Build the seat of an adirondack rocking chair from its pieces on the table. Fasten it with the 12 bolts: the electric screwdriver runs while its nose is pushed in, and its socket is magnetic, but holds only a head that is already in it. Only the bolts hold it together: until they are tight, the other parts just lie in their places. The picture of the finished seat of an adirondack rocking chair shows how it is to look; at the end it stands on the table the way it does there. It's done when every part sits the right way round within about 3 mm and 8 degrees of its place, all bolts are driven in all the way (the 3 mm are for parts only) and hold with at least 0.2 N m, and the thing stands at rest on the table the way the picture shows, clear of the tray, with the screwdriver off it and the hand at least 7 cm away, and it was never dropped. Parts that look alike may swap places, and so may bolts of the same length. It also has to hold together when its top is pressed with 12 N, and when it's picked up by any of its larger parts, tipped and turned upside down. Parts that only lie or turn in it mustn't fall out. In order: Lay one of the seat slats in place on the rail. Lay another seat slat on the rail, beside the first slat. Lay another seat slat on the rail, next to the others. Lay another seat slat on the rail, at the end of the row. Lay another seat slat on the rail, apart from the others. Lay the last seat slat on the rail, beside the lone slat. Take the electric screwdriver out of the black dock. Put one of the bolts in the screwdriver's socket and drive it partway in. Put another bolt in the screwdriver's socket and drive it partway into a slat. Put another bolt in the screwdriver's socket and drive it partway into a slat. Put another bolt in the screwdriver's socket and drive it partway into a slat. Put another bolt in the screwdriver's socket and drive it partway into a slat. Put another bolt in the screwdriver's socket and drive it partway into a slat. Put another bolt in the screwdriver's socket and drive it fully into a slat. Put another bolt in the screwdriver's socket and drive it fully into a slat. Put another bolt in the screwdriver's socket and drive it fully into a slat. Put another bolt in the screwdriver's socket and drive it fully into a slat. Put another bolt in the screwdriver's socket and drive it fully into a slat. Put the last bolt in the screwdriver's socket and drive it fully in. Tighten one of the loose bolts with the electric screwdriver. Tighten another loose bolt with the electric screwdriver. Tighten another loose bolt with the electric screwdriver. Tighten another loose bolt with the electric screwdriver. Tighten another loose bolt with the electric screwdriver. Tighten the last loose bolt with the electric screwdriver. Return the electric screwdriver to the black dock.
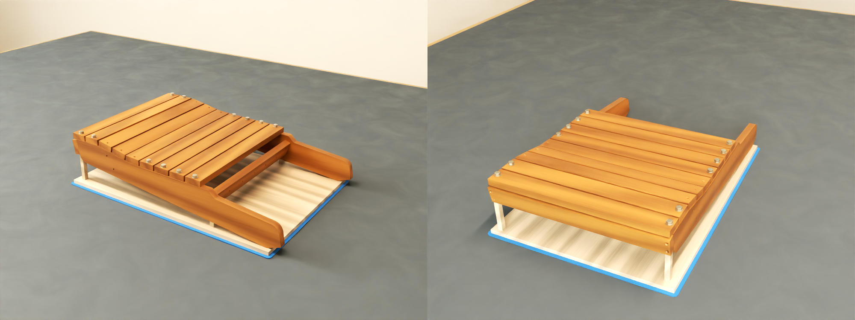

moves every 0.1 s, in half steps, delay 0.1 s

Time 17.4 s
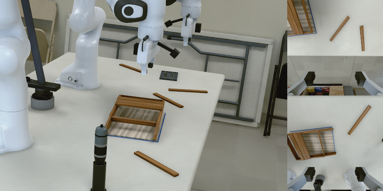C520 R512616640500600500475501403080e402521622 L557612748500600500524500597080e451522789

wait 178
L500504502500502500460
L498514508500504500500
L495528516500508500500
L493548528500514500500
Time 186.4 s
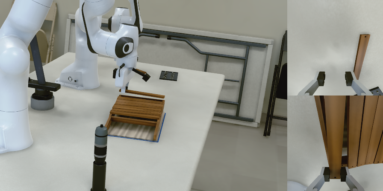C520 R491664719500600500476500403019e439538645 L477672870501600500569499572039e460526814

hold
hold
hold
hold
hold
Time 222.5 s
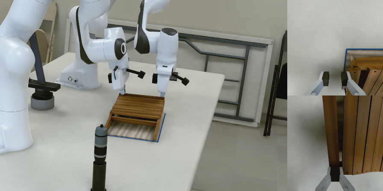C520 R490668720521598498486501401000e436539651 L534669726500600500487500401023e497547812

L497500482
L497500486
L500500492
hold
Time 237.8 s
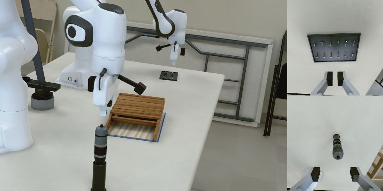C520 R483621551501600501486501401060e392521612 L554668856499600500515500599009e470538834

R494518496 L489514489
R490536493 L479526479500498498500
R487550491 L473536473500496498500
R490554493 L471538473500496500500
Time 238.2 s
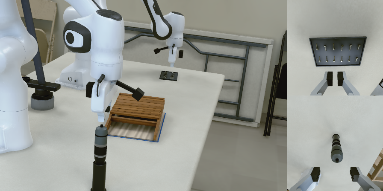C520 R482626550500600501487501401060e394521611 L550672853500600500513500599009e471539834

R494550494 L475532477500496500500
R496546498 L481524485
R498544500 L487518491
R500534500 L494510494
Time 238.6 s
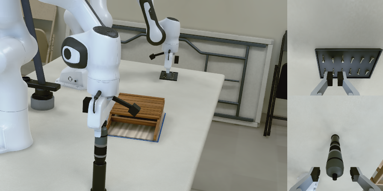C520 R480637549500600501486501401060e400522609 L545678849500600500511500599009e473540835

R500524500 L494506496
R502514500 L498502498500498500500
R500510500
hold
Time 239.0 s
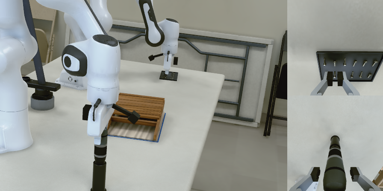C520 R481642549500600501486501401060e405522608 L545679848500600500510500599009e474540835

hold
R500500500500500500460
R500500500500500500460
R500500500500500500460
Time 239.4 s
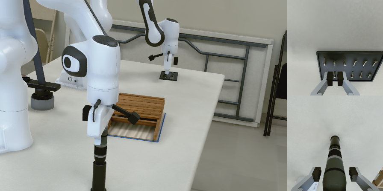C520 R480642549501600501486501401048e405522608 L545679848500600500510500599009e474540835

R500500500500500500460
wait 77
L500502500
L500508500
L498514498e505510512
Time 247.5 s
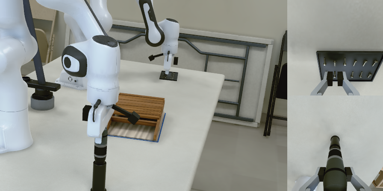C520 R480642549501600501486501401037e405522608 L545679848500600500510500599009e474540835

L498518498
L500518500
L500514500
L500510500
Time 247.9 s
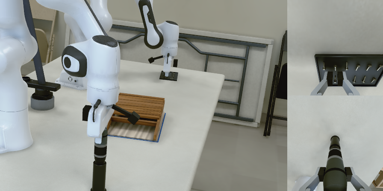C520 R480642549501600501486501401037e405522608 L545683848500600500510500599009e475543837

L502506500
L502504500
hold
hold
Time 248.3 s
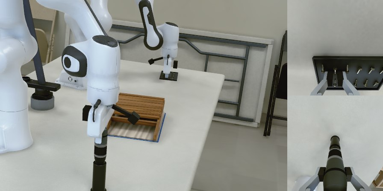C520 R480642549501600501486501401037e405522608 L545685848500600500510500599009e476544838

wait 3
L498502500
hold
L500504500
L502504500
L500504500
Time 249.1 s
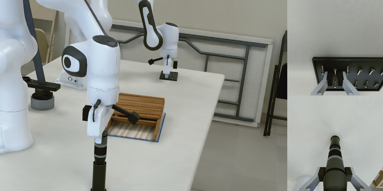C520 R480642549501600501486501401037e405522608 L545685848500600500510500599009e477544838

L500504500
hold
L500500500
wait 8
L500500500500500500491
hold
hold
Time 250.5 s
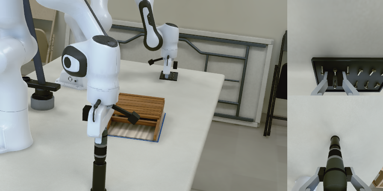C520 R480642549501600501486501401037e405522608 L545685848500600500510500599002e477544838

hold
hold
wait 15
R500496500 L500496500
R500484500 L500484500
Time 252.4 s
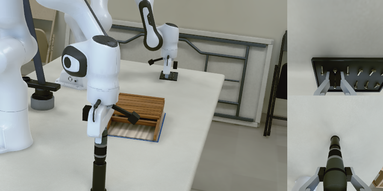C520 R480642549501600501486501401037e405522608 L545685848500600500510500599001e477544838

R500462500 L497472488496498502500
R500434500 L494464464488488507500
R500412500 L491464434479480513500
R500396498 L489468408471472520500
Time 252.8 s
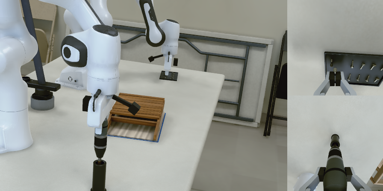C520 R480632549501600500486501401037e399522609 L544679843497600494504506600001e473541836

R502392506 L486476391465468524500
R509400524 L484480385465468528500e494500504
R519422549 L484480387466470530500
R526456579 L484476389466470532500
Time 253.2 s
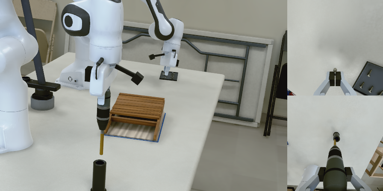C520 R481611553501600500486501401037e386522614 L541674820484594469478528594001e470538834

R531484601 L484474389468470534500
R534496608 L484472387470472536500
R534496608 L484470387470474538500e513518519
R532494607 L486472389470476540500
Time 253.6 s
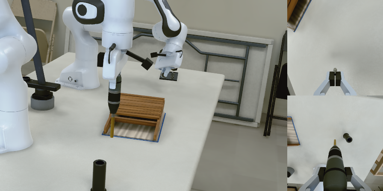C520 R488608574500600500486500401037e381522617 L537668796472578444450538578001e472539834

R530492607 L486474391470476542500
R529492605 L484476389470478542500
R529490605 L482476391472480544500e531542526
R530492609 L480476391474484545500
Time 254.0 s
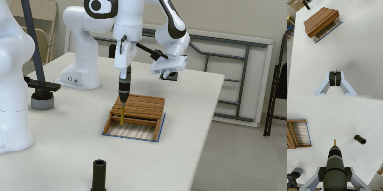C520 R495607596500600500486500401037e381522619 L533663772463554425427533560001e476545839

R530492609 L480474391474486545500
R524492607 L482476391474488547500
R519490605 L487478399476490545500e547562518
R516492607 L490482416480494537500
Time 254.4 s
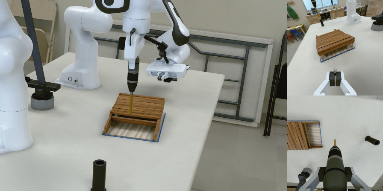C520 R500605620500600500486500401037e384522620 L530657749457526413413514547001e485554842

R516496609 L493486436485496529500
R520496611 L496490456491496518500
R524496611 L497494474493498512500
R526496609 L497498486494498508500
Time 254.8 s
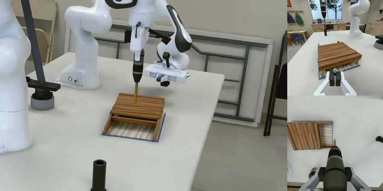C520 R504605643500600500486500401037e389521622 L528654736457510410410502544001e492563843

R526494607 L497498490
R528492607 L500500496500500502500
R528492609
R528494611
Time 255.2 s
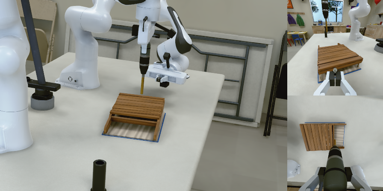C520 R510604667500600500486500401037e399521625 L528654735456507410410499544001e493565843

R528494609
R528496609
R528496607
R528494609
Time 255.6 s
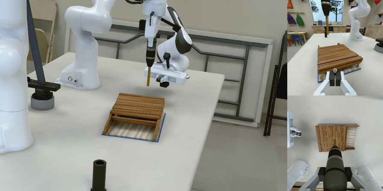C520 R516603690500600500486500401037e413523630 L528654735456507410410499544001e494565843

R530494607
R529496605
R529498603
R527496603
